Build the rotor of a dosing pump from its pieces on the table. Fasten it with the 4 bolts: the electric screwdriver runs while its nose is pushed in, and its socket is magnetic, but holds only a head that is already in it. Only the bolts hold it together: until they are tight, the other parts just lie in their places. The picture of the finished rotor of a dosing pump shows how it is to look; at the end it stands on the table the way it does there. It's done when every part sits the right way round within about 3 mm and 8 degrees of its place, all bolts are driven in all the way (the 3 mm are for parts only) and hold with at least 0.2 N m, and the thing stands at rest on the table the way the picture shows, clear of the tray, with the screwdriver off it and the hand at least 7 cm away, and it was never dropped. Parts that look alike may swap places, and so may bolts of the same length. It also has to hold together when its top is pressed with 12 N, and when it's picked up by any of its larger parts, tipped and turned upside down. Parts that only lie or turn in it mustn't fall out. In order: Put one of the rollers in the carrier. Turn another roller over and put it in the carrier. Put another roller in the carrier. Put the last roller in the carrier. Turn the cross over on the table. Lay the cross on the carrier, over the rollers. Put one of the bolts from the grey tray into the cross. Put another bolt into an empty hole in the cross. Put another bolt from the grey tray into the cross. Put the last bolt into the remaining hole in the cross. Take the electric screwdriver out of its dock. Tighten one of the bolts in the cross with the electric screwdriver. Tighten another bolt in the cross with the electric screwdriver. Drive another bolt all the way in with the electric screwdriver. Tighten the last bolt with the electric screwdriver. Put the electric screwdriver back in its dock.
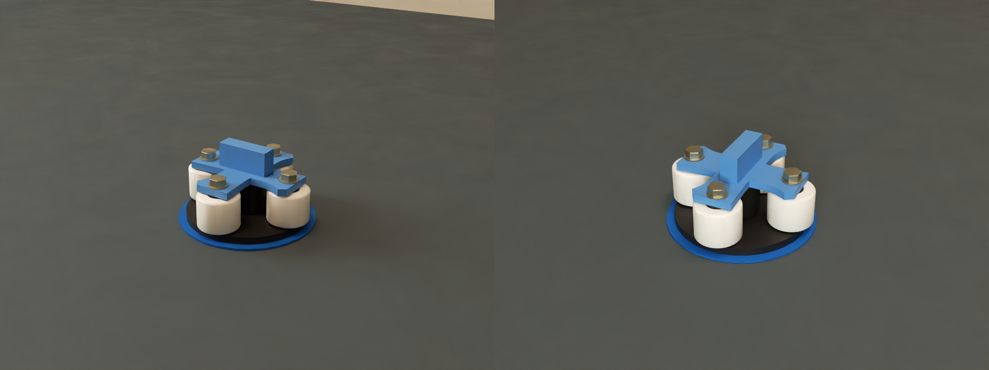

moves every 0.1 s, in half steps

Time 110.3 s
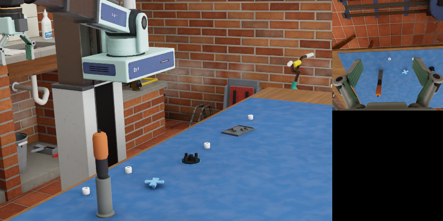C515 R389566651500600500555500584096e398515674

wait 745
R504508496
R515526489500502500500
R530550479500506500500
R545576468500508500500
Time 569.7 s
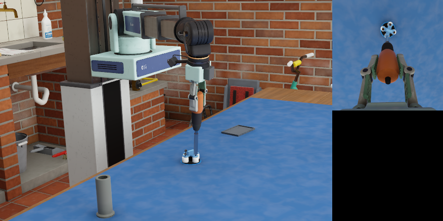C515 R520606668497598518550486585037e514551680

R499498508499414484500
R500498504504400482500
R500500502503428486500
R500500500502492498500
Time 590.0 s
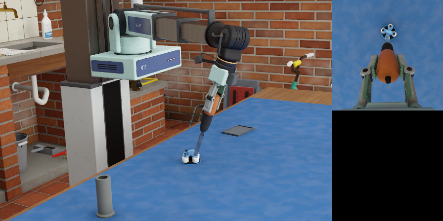C515 R533610669467593517554504584037e540557681

R542516476514502523500
R525504486509500513500
R509490495504500502500
R498478502500500498500
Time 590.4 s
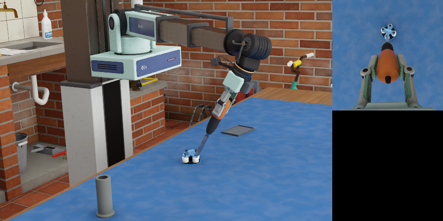C515 R539612666457588523554504584037e551561674

R491472509496500496500
R482472516493500491500
R469476531487498485500
R454480546480498476500
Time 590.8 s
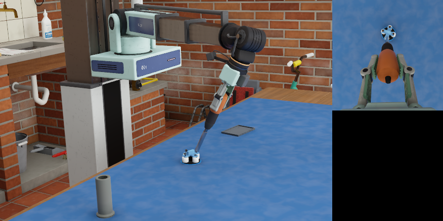C515 R536607668462590520554504584037e546556679

R436482562473498467500
R425482574467498461500
R419480579466498459500
R419482577466498459500
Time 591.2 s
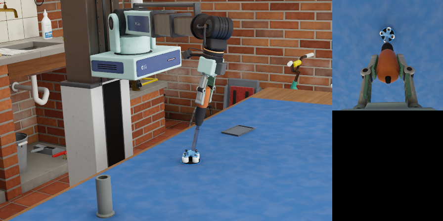C515 R524605679482598503554507584037e524550700

R432482566471498463500
R447488553476498472500
R465498535486498483500
R480504520491500491500
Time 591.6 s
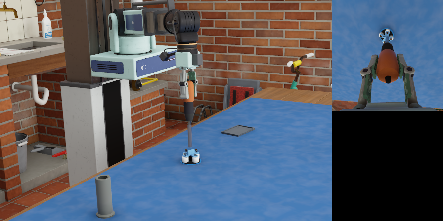C515 R514603689501599489555509583037e505548718

R491504509496500496500
hold
hold
hold
hold
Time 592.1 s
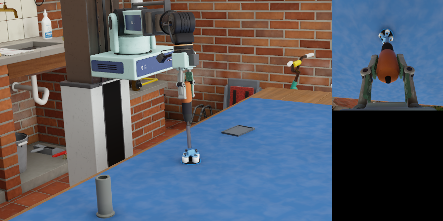C515 R513604690503599487555509583037e503549720

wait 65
R500498500
hold
hold
hold
hold
hold
hold
hold
hold
hold
hold
hold
hold
hold
hold
hold
hold
hold
hold
hold
hold
hold
hold
hold
hold
hold
hold
hold
hold
hold
hold
hold
hold
hold
hold
hold
hold
hold
hold
hold
hold
hold
hold
hold
hold
hold
hold
hold
hold
hold
hold
hold
hold
hold
R496498504
R493498505504500502500
R489500509
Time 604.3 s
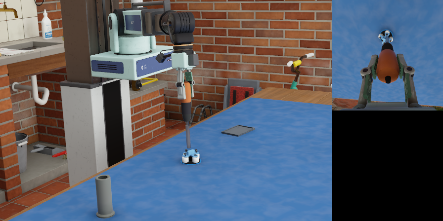C515 R512604690502599488555509583037e502549720

R489502509
R491506507
R496508504
R498506500
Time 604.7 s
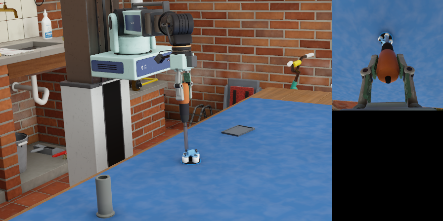C515 R511605691502599489555508583037e502549721

R500504496
R501500494
R501498490
R503498472514500501500
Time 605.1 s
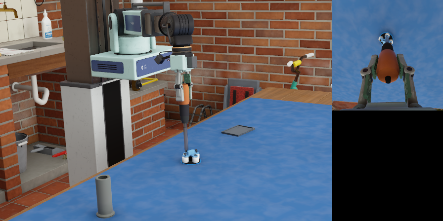C515 R511605690501599490555508583037e502550720

R504498454526500502500
R504500456526500502500
R502502474
R501502494504500500500
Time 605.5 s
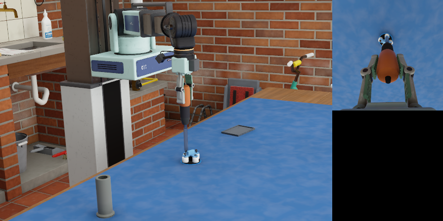C515 R511605684500600503555497584037e504549706

hold
hold
hold
hold
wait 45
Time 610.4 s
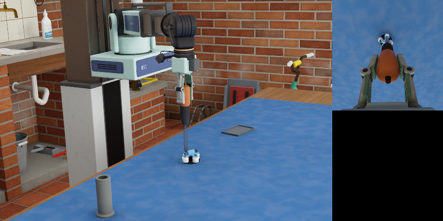C515 R511605684500600503555498584037e504549706

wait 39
R502504500
R502506502
R502508502
R500508502
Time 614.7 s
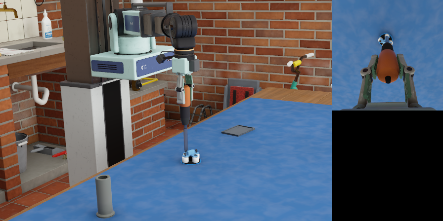C515 R511606685499600502555498584037e504550707

R500510500
R500512500
R500510500500500500500
hold
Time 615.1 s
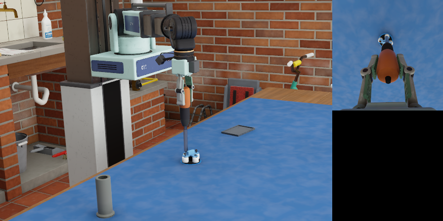C515 R511607685500600502555498584037e504551707

R502506500
hold
R500506500
R500506500
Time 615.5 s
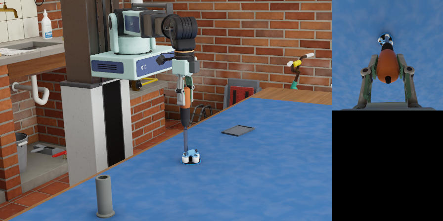C515 R512607685499600502555499584037e504551707

hold
R500506500
hold
R500506500
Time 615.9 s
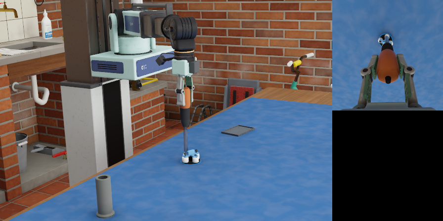C515 R511607685499600502555499584037e504551707

hold
R500506498
hold
hold
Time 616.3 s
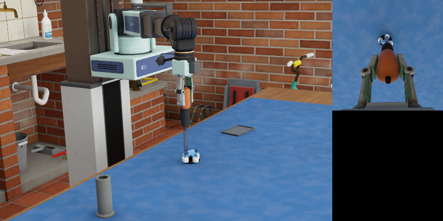C515 R511607685499600502555498584037e504551707

hold
hold
R500506500
hold
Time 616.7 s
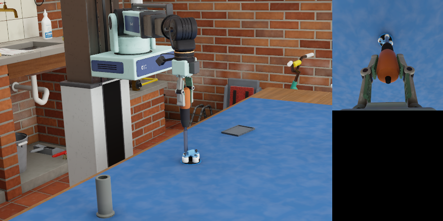C515 R511607685499600502555498584037e504551707

hold
R500506500
hold
R500506500
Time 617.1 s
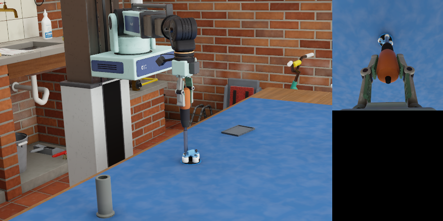C515 R511607685499600502555498584037e504551707

hold
R500506500
hold
R500506500
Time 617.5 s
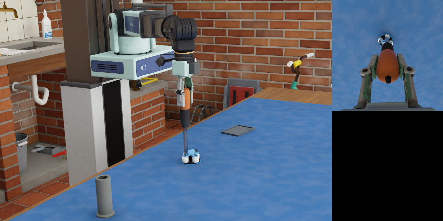C515 R511608685499600502554498584037e504552707

hold
hold
hold
hold
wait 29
